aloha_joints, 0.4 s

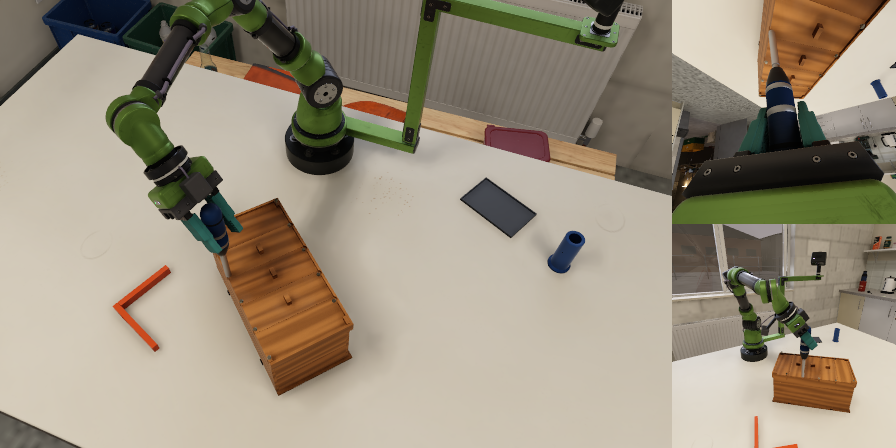R joints 46 30 51 78 -10 87 -104, 478 32 291, 16 60 -79, -97 26 1, 38. Camera 871 370 1014, -54 -20 -82, -36 93 1
[0.809, 0.521, 0.892, 1.362, -0.183, 1.514, -1.824, 0.41]

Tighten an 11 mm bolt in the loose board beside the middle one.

[0.811, 0.523, 0.890, 1.372, -0.181, 1.501, -1.824, 0.30]
